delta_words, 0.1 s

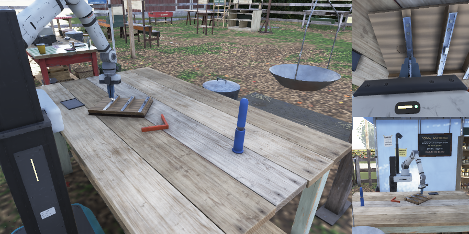R -372 505 1328, -2 100 -9, 99 1 -12, 5. Base. Camera 578, 0 44 90, 100 0 0

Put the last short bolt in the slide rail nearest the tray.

R right 1 down 3 tipaway 0 close 5 B500500500
